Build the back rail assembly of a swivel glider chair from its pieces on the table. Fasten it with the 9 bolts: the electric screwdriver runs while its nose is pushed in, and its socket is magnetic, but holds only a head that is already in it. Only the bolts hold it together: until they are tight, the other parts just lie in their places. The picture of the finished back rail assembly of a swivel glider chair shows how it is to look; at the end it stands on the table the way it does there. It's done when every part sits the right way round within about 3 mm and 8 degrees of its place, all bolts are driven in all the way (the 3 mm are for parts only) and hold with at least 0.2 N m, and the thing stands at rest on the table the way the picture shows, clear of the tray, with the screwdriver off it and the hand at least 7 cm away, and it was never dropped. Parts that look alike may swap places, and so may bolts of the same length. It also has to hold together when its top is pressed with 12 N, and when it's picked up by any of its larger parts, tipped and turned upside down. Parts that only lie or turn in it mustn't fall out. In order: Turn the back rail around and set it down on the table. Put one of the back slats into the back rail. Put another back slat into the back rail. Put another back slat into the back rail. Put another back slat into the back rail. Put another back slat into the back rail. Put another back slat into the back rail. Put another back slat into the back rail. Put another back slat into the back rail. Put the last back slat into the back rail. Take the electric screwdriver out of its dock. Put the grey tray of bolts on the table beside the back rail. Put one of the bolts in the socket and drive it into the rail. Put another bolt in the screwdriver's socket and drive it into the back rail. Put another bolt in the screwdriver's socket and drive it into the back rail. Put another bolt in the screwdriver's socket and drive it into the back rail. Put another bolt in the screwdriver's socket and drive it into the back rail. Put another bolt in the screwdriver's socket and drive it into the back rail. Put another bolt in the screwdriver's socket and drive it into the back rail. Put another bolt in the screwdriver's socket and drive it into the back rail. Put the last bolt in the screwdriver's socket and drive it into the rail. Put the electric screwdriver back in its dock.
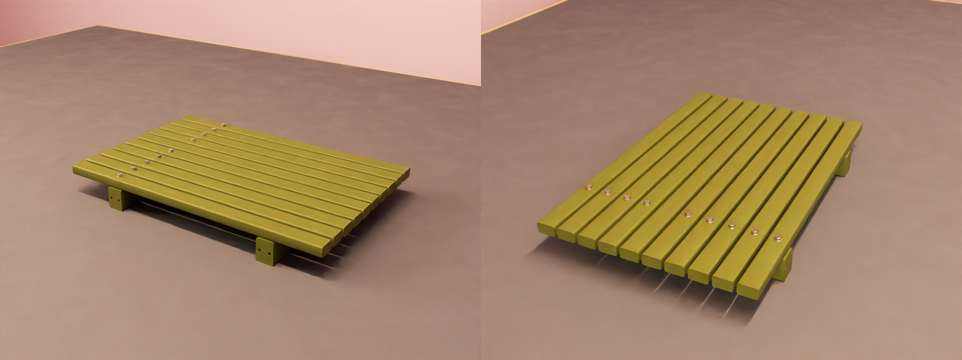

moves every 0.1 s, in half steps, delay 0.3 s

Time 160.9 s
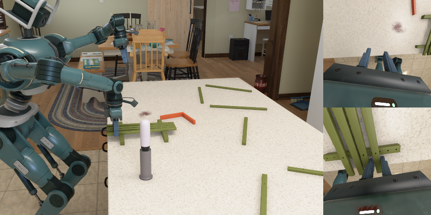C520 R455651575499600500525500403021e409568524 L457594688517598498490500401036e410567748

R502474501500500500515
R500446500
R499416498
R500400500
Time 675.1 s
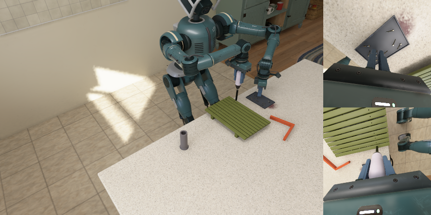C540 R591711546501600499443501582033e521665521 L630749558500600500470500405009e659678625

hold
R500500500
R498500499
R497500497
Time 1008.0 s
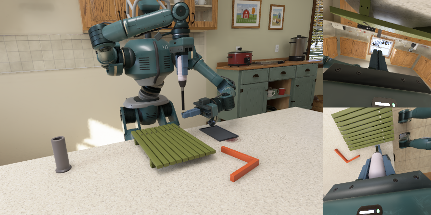C515 R520519445501600500463500593033e446481449 L519560445408512464537500407002e592550537

L502496501
L500494500
L500494500
R500498500 L500500500
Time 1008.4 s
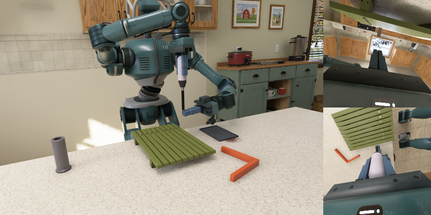C515 R520519445501600500463500593033e446481449 L520558445408512464537500407002e592550537

L500500500
hold
hold
hold
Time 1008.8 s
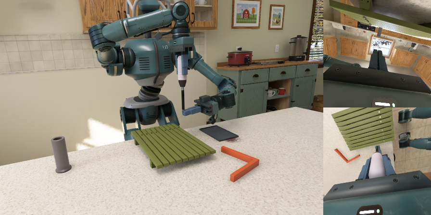C515 R520519445501600500463500593033e446481449 L520558445408512464537500407002e593549537

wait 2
L500496500
L500492500
L500488500499500502500
L500486500
L500486500
L498486499
hold
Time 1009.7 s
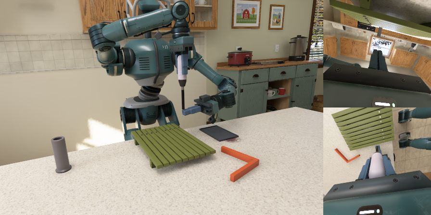C515 R520519445501600500463500593033e446481449 L520557445408512464537500407002e593549537

hold
L500496500
L500504500
hold
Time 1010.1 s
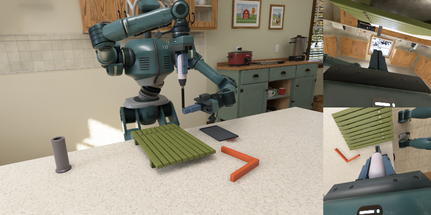C515 R520518445501600500463500593033e446481449 L520556445408513464537500407002e593548536

hold
hold
hold
hold
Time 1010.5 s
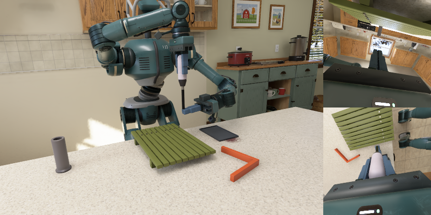C515 R520519445501600500463500593033e446481449 L519556444408512464537500407002e593549536

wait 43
L500498500500500500514
L500498500500500500510
hold
L501500503
hold
L509504505
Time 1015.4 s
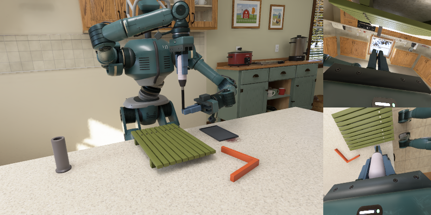C515 R520519445501600500463500593033e446481449 L519556444408512464537500407011e593549536

L518502509498500499500
R496498500 L532498516494502490500
R487502500 L543494522489502478524
R465506498 L551484528481506463500
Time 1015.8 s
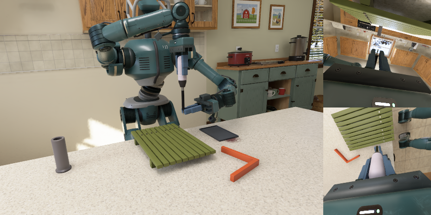C515 R520519445501600500463500593033e446481449 L520556445408512464537500407012e593549537

R442510495 L555474533476510450500
R420516493 L557468534473512443500
R406522490 L554466535473516443500
R398524488 L554466535474520442500
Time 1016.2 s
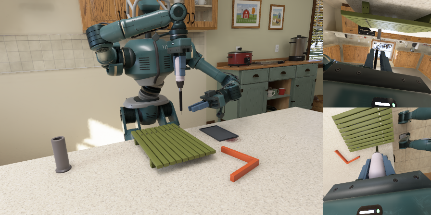C515 R516520445501600500463501593033e442482449 L529555450410524464533486407022e600543542

R398524488 L555468533477522441500
R397522490 L557468534478526442500
R400520489 L558466536481528445500
R416524493 L559464537484532444500
